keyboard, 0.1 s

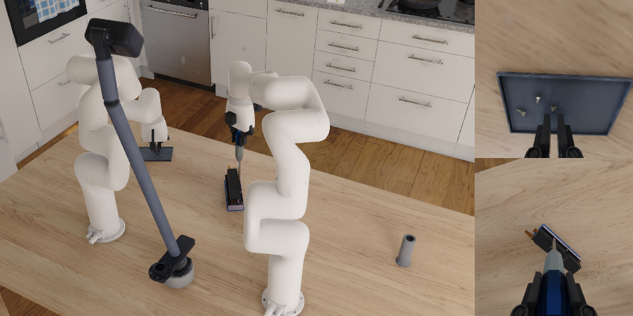R 5 1004 1473, -1 100 0, 74 0 -67, 29. L -335 1201 1701, -1 99 17, -100 -1 -5, 8. Camera 1240, 0 60 80, 100 0 0

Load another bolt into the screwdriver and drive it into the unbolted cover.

R> x29 L> d1 f3
